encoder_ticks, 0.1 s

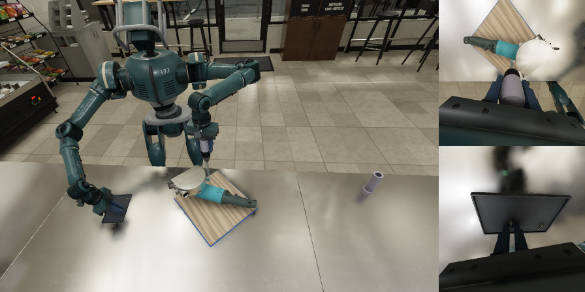R joints 57 39 -74 62 -85 70 95, 519 -234 778, -8 40 -91, -98 -17 0, 11. L joints 107 42 -101 95 -78 89 25, 486 198 1053, 0 -1 -100, -45 -89 0, 38. Torso joints 417. Base. Camera 1115 198 1618, -74 7 -67, 14 99 -6
2695,2494,1210,2759,1083,2846,3124,11,3265,2528,898,3130,1166,3062,2332,38,417,0,0,2048

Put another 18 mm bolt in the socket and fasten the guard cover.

2694,2496,1210,2760,1083,2846,3124,9,3267,2528,899,3131,1167,3063,2333,0,417,0,0,2048
